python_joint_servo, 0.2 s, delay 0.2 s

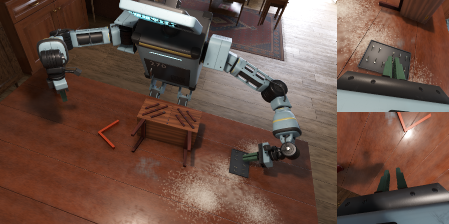R joints 115 57 -69 94 -91 108 -101, 524 -365 236, 0 -1 -100, 67 74 -1, 18. L joints 48 76 -35 66 -49 88 -109, 402 527 38, 4 -75 -65, -99 -10 5, 6. Torso joints 385. Base. Camera 1159 258 1019, -67 -14 -73, -30 95 9
right.servo_j([2.001, 0.998, -1.208, 1.649, -1.584, 1.878, -1.760])
right.gripper.move(0.018)
left.servo_j([0.846, 1.330, -0.607, 1.146, -0.848, 1.530, -1.904])
left.gripper.move(0.006)
torso.move(0.385)
base.move(0.000, 0.000, 0.000)

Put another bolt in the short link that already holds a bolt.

right.servo_j([2.001, 0.998, -1.208, 1.649, -1.584, 1.878, -1.761])
left.servo_j([0.867, 1.466, -0.609, 1.476, -0.834, 1.430, -1.355])
left.gripper.move(0.000)
